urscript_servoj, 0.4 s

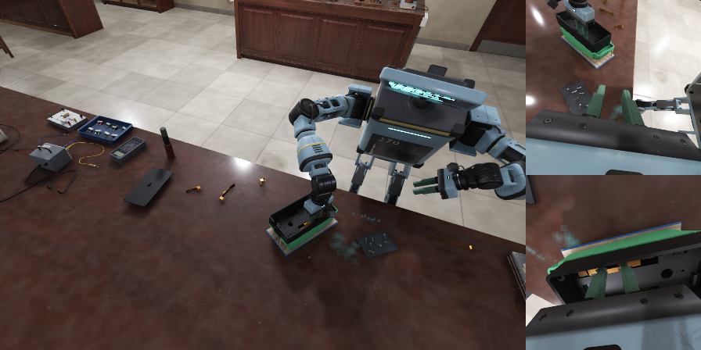R joints 139 35 -125 83 -71 69 162, 593 -264 96, 0 0 -100, 84 -54 0, 26. L joints 119 52 -78 122 -65 52 -25, 429 62 261, 0 -78 -63, -100 0 0, 30. Torso joints 363. Base. Camera 1272 -223 1009, -65 -26 -72, -39 92 1
servoj([2.4178, 0.6151, -2.1865, 1.4416, -1.2425, 1.1990, 2.8245]) # right
rq_move(196) # right
servoj([2.0808, 0.9102, -1.3556, 2.1314, -1.1337, 0.9152, -0.4287]) # left
rq_move(186) # left
set_torso([0.363])
set_base([0.000, 0.000, 0.0000])

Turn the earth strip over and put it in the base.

servoj([2.4201, 0.6158, -2.1850, 1.4416, -1.2413, 1.2028, 2.8206]) # right
rq_move(195) # right
servoj([2.0807, 0.9100, -1.3556, 2.1310, -1.1334, 0.9153, -0.4296]) # left
set_base([0.000, 0.000, -0.0002])
